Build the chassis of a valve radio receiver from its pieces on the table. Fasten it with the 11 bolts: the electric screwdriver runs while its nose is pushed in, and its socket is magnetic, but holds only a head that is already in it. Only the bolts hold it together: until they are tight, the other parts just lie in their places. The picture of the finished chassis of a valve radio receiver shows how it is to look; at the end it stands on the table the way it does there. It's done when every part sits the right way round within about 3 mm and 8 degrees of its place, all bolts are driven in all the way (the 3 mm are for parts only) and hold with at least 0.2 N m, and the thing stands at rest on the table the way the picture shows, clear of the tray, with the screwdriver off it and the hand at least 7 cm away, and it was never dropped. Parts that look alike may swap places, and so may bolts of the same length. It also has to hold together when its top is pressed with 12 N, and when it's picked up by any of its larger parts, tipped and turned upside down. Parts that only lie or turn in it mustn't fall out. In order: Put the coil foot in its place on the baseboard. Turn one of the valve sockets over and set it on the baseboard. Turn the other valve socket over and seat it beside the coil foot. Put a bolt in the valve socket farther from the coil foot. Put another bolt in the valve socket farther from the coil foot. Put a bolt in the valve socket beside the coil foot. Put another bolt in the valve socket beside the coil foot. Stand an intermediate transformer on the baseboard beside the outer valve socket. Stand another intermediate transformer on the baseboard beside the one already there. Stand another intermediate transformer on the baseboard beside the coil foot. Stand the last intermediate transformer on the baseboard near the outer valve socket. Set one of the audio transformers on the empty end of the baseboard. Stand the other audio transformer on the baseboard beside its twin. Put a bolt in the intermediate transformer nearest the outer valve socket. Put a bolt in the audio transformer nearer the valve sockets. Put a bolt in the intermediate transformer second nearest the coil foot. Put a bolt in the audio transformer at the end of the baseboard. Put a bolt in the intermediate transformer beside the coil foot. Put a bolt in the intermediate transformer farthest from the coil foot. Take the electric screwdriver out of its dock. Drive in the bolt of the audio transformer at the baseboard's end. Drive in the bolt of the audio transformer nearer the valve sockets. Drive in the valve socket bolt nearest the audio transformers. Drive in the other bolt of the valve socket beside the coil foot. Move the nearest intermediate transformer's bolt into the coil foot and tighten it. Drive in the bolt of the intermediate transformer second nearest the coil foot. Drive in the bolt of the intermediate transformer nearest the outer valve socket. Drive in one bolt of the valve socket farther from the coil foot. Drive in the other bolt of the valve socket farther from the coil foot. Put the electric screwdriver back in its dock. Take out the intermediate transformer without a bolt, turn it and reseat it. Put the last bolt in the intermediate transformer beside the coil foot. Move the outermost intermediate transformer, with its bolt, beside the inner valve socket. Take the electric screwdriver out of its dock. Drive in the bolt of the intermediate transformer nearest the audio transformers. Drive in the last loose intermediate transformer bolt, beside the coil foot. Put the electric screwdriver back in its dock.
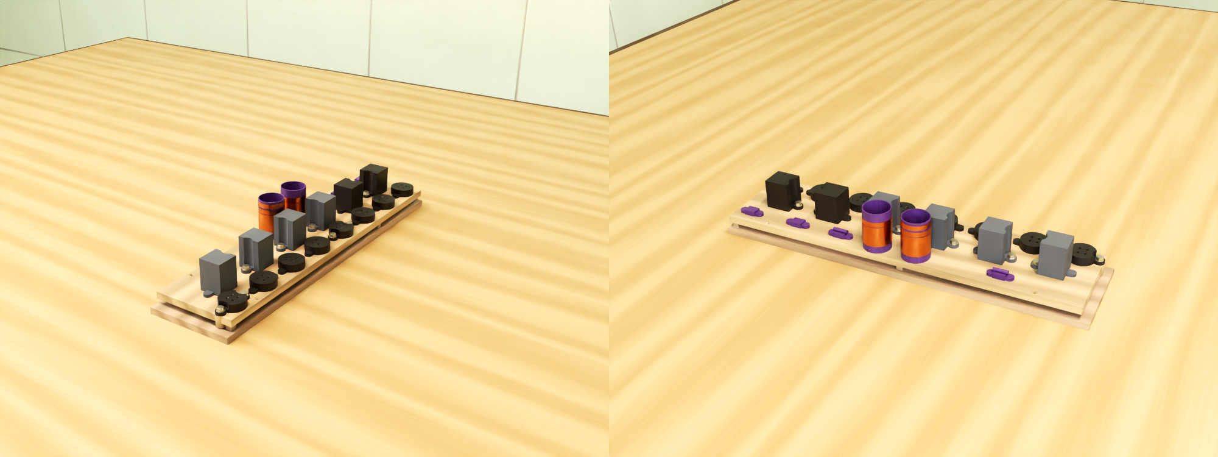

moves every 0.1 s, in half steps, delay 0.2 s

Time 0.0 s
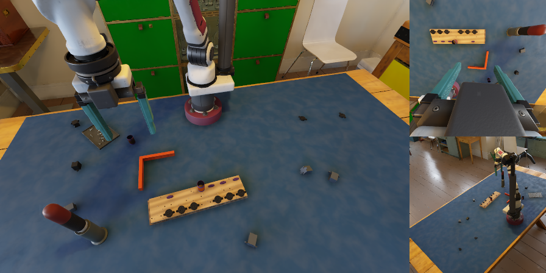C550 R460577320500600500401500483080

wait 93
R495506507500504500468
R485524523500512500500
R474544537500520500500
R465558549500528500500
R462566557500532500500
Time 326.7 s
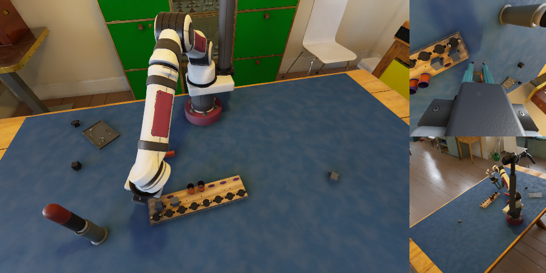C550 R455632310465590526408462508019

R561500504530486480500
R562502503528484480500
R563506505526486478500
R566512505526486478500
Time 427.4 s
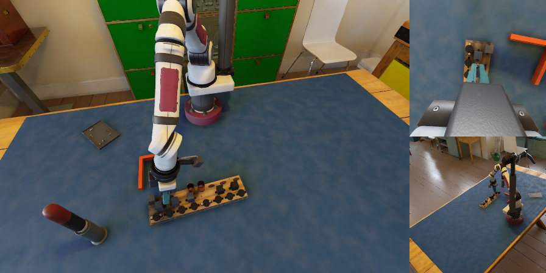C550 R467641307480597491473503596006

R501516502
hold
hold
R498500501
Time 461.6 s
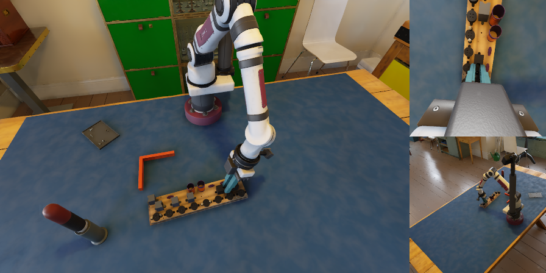C550 R514646319472595490472502596010

R487452497499506498500
R462460492499516498500
R439474488497526497500
R423484485497534497500
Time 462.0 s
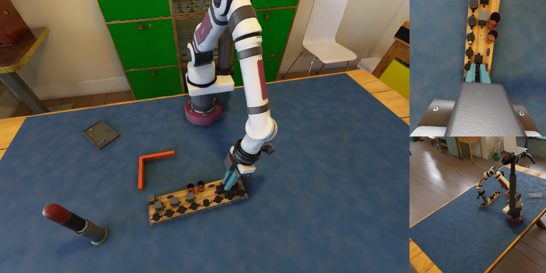C550 R513640319473596490474503596010

R415490487496536498511
R411494493496538498500
R411496498495538497500
R410500501495536497500
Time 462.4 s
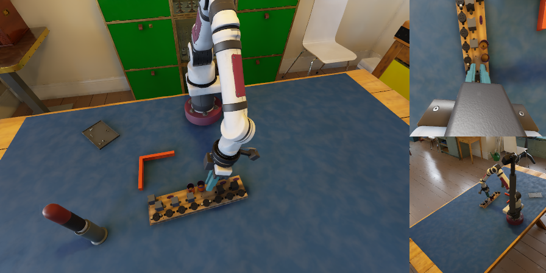C550 R497636317474596494496505600010

R410502504496536498500
R411502508496538498500
R411502514496538498500
R410502517496538498500
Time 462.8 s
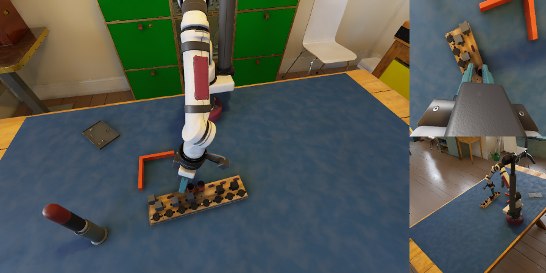C550 R478636317476597498524508597021

R411504521496536498500
R414504527496536498500
R416502530496538498500
R416500533496538498500
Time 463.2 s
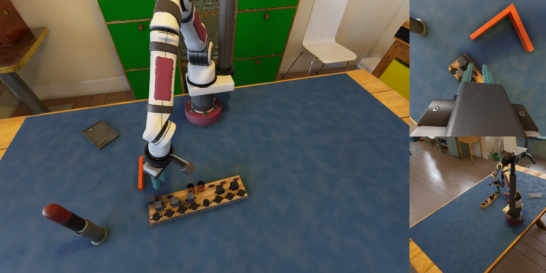C550 R459636321479598501550510586021

R417500537496538498500
R419502543496536498500
R420504548497536497500
R423506551497538497500
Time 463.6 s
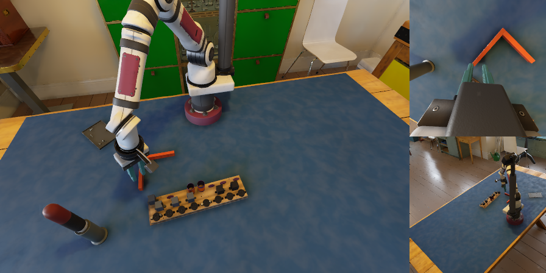C550 R441637328483598503572510569021

R426506555496538498500
R430506560496536498500
R433508563497536497500
R431508564497538497500
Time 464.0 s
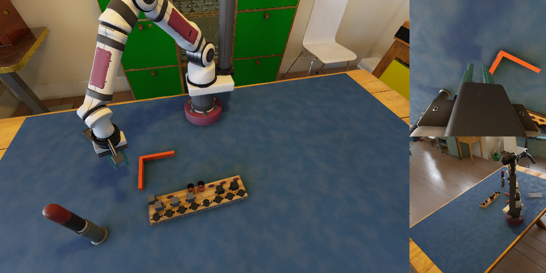C550 R425638339487599504588509546021

R434510567497538497500
R439510571497538497500
R443510573497538497500
R446512576497536497500
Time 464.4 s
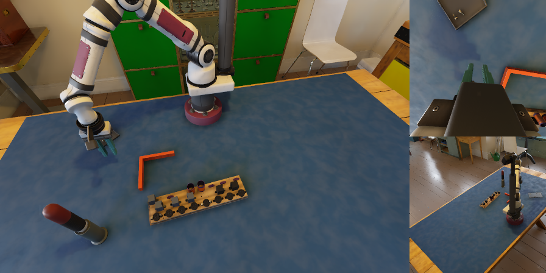C550 R410639353492600504598507520021

R448512579499536498500
R451512582499538498500
R455514584497538497500
R461518584497536497500
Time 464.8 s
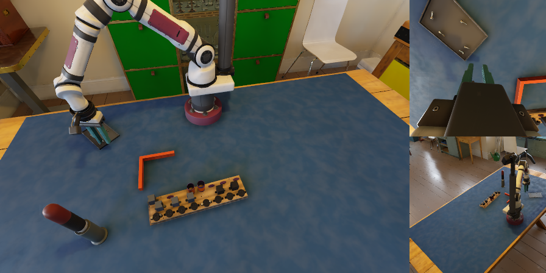C550 R399642370496600503600504493021

R470522574499532498500
R479526553499522498500
R489524530500512500500
R496514514
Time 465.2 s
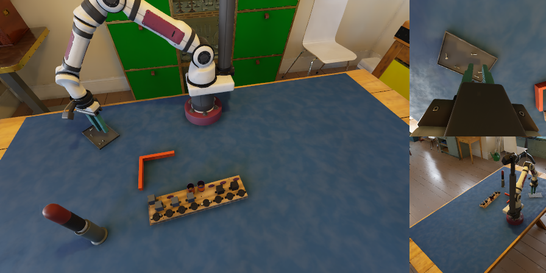C550 R391645387500600500594500467021

R500504503501502502500
R500500500
hold
hold
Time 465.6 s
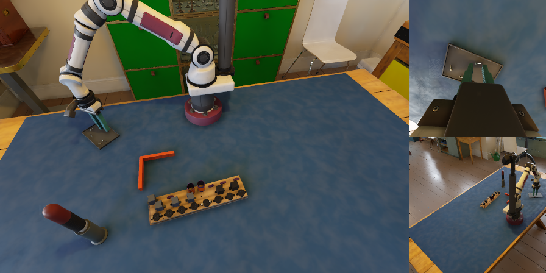C550 R389648391500600500592500461021

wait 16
R500502500
R500506500
R499510498
R500512497
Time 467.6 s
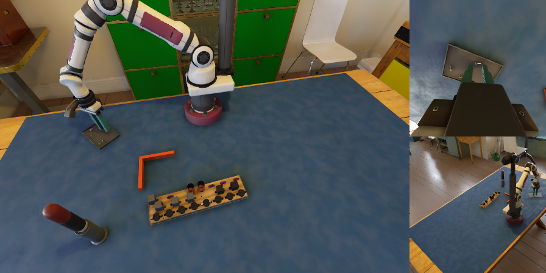C550 R389649391500600500592500461021

R502512499
R502510499
R502508499
R502506499
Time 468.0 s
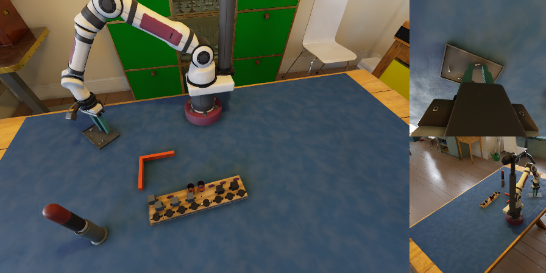C550 R389651390500600500592500461021

hold
hold
R500500500500500500497
hold
hold
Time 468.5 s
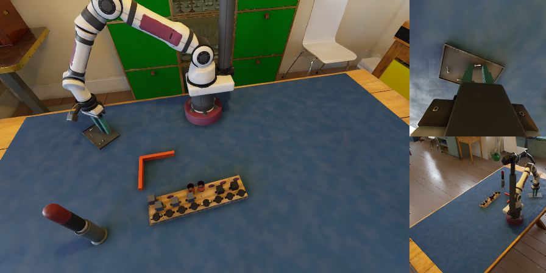C550 R390652390500600500592500461021

R500500500500500500497
hold
R500500500500500500497
hold
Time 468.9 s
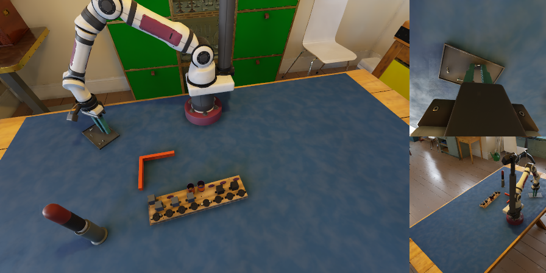C550 R390652390500600500592500461015

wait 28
R502492499500496500500
R502476496500490500500
R502470490500482500500
R507476486500472500500
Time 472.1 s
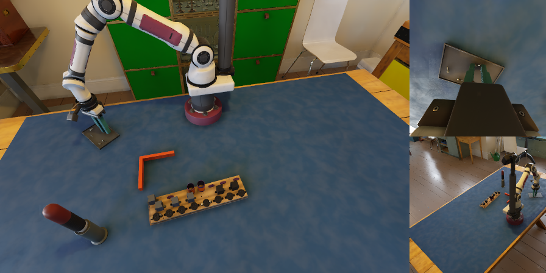C550 R390652390500600500593500462014

R510484484500464500500
R512490483499462498500
R509492482499462498500
R509494482500462500500
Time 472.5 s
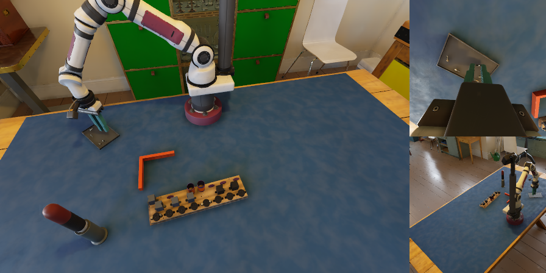C550 R391646387499600500598501481014

R509496482500464500500
R507496484500464500500
R507496484500462500500
R509496482500462500500
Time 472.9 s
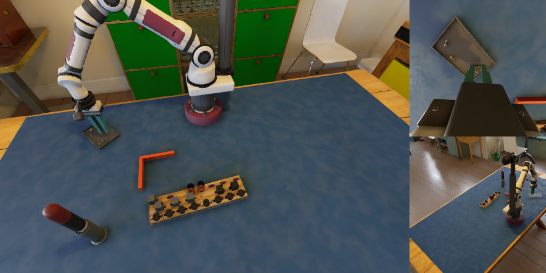C550 R393645384499600500600501509014

R509496482499464498500
R508498481499464498500
R508498481500462500500
R509498482500462500500
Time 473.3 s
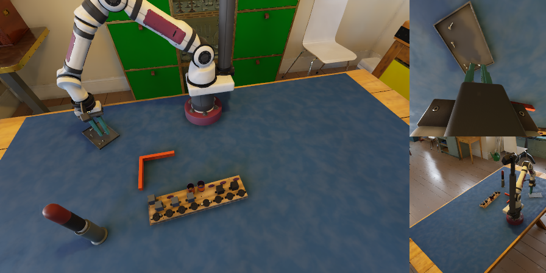C550 R395644380500600500593500536014

R509498482500464500500
R508500481500464500500
R508500481500462500500
R507500484499462498500
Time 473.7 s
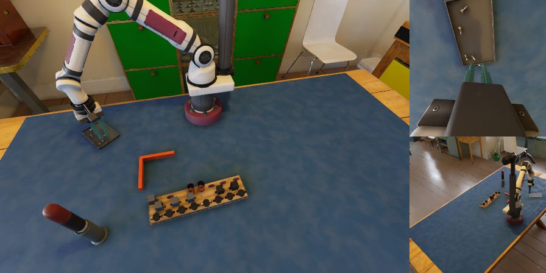C550 R397644375500600500577500564014

R509500482499464498500
R509500482500464500500
R509500482500464500500
R509502482500462500500
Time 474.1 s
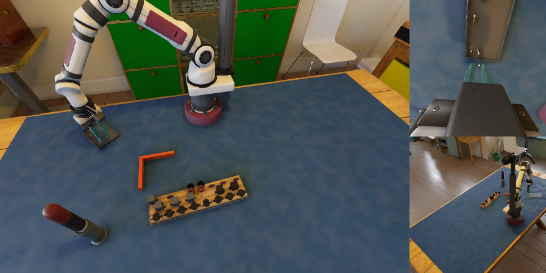C550 R398644372500600500559500581014

R509502482500462500500
R507502484500464500500
R509502482500464500500
R509502482500462500500
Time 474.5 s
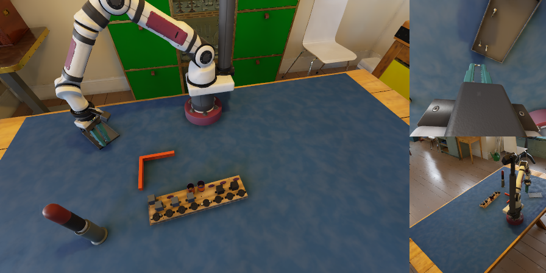C550 R400644367500600500531500595014

R510502484500462500500
R510504481499464498500
R509506480499464498500
R508506481500462500500
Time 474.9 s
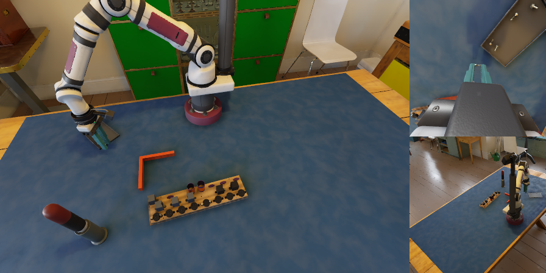C550 R402644364500600500507500600014

R509506482498462501500
R509506482498464501500
R509508482500464500500
R509508482500462500500
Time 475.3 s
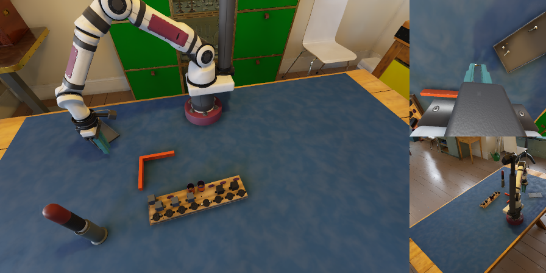C550 R404646360500600500479500598014

R509510482500462500500
R509512482500464500500
R507514484500470500500
R505516488500476500500
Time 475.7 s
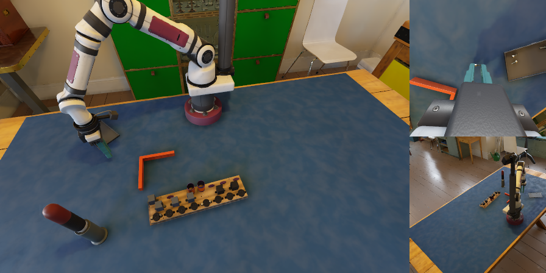C550 R406648356500600500452500588014

R502518493500486500500
R500520497
R500514500
R501506502
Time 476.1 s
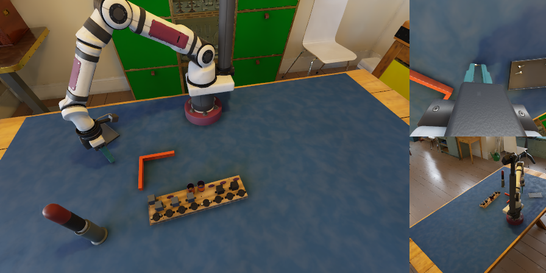C550 R407652353500600500437500578014

hold
hold
hold
R500500500500498500500
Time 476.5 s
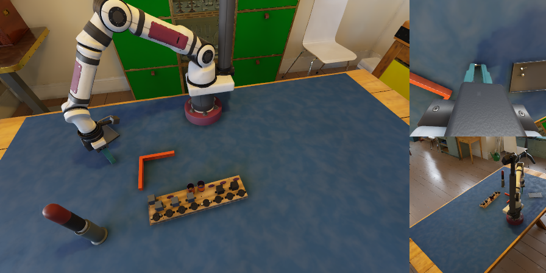C550 R407653353500600500437500578014

hold
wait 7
R500500500500500500506
hold
hold
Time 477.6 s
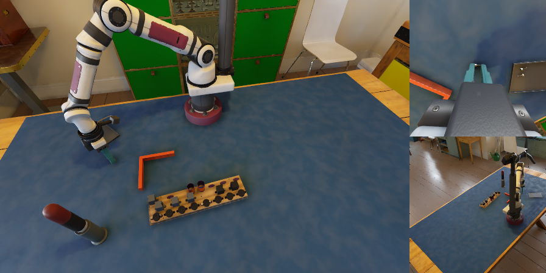C550 R407653353500600500437500577014

hold
R500490500502498499500
R502472499504494499500
R503468500510488500500
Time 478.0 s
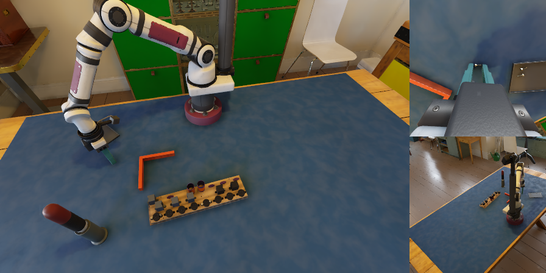C550 R407652353500600500436500577020

R504474499517482499500
R503484497524476498497
R504488499524474498500
R504492499524472498500
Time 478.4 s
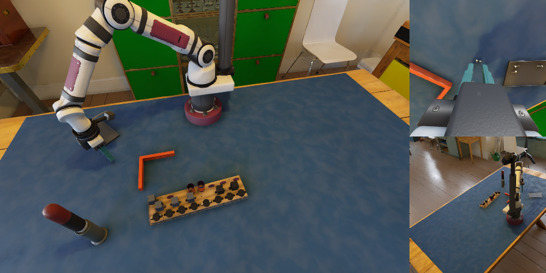C550 R408647353500600510429494570020

R504494499524472498497
R503494500524474498500
R503494500524474498497
R503496497524472498500
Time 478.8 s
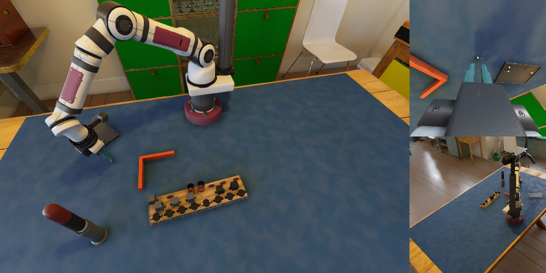C550 R409645353498595530415483549014

R503498497524472498500
R503498497524474498500
R500498497524474498500
R500498497524474498500
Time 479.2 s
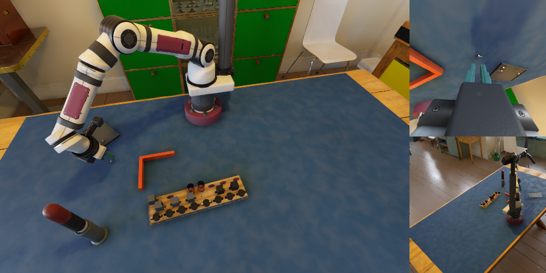C550 R410644353493590544407478530011

R500500497524472498500
R502500496523472499500
R502500496523474499500
R502500496524474498500
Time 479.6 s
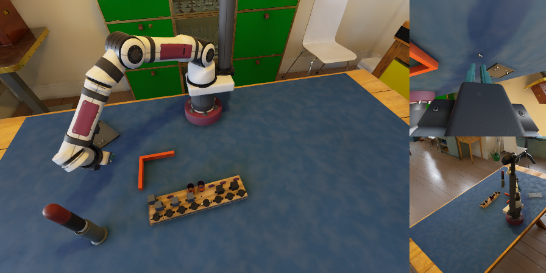C550 R410644352482579558403476503011

R502500496524472498500
R502502496524472498500
R502504496524472498500
R501504494524474498500
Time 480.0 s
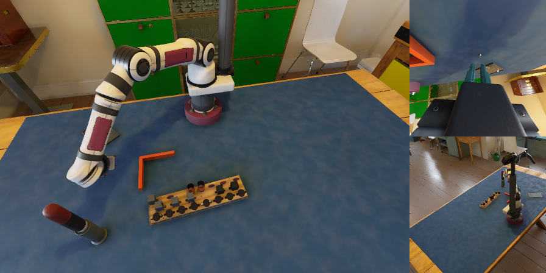C550 R410644351471568567404479479011

R498504494524474498500
R499504493524472498500
R499504493523472499500
R499506493523474499500
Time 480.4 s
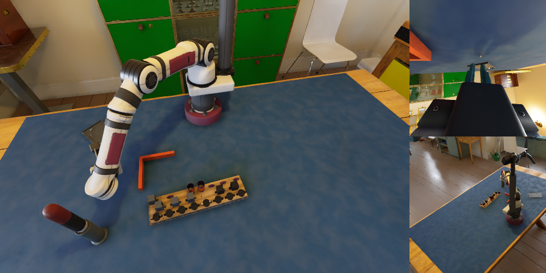C550 R410645350460558571409486460011

R499510493522474498500
R501514494519476498500
R502514496517482499500
R500512497510490500500
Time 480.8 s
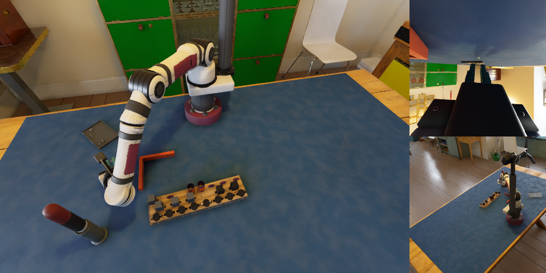C550 R410647349445546570420496440011

R499506498503496500500
R500502500
hold
hold
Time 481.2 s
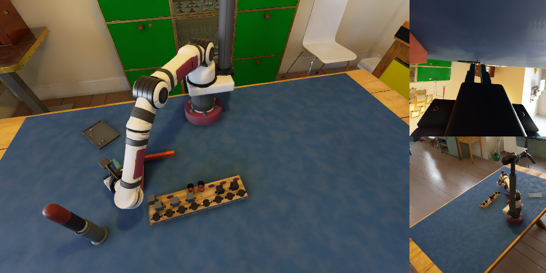C550 R410648348442542570423499436011

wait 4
R498500501500498500500
R497502503500494500500
R495504507500492500500
R495506509500492500500
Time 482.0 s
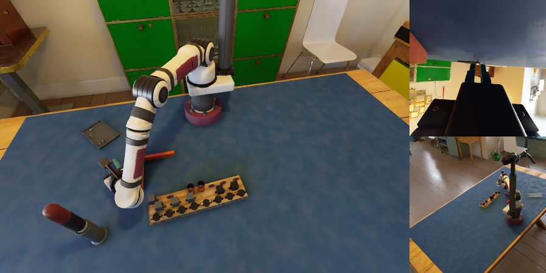C550 R410648349441542569424499435011

R494506508
R495504507
R494504508
R494506508
